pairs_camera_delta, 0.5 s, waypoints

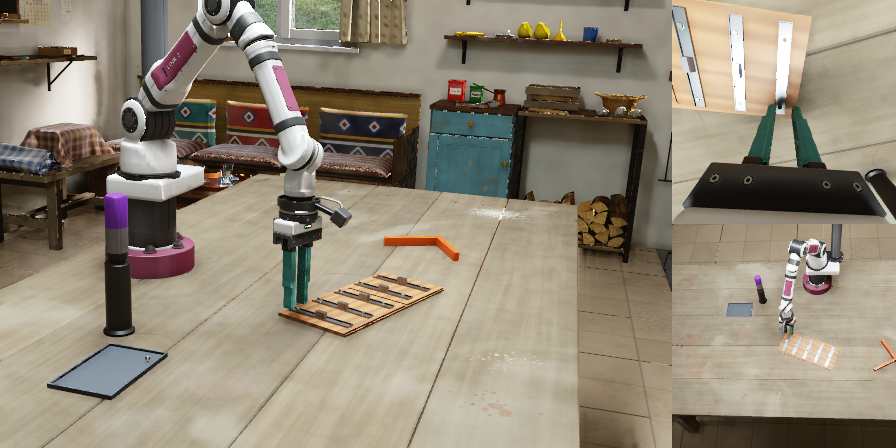R -67 124 1323, -4 97 23, -59 16 -79, 23. Camera 1242, 4 -97 -25

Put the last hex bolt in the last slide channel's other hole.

position x=-115 y=-10 z=-155 rotation rx=+0.8 ry=-9.7 rz=-2.3
